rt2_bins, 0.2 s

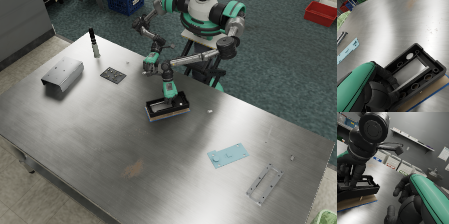R 521 -53 135, 44 27 -86, 88 4 47, 11, tips 17 29 106, 18 66 107, 7 43 74, -10 41 66, -21 39 60. L 590 88 64, -8 -15 -98, -65 -74 17, 1, tips 15 -38 124, 23 -54 125, 6 -53 126, -10 -43 56, -22 -41 51. Base. Camera 1525 736 1349, -52 -36 -77, -56 83 -1

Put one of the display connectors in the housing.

0 128 128 128 128 128 128 227 128 128 128 128 128 128 128 128 128 128 128 128 128 128 128 128 129 128 126 127 125 255 128 128 128 128 128 128 128 128 128 128 128 128 128 128 128 128 128 128
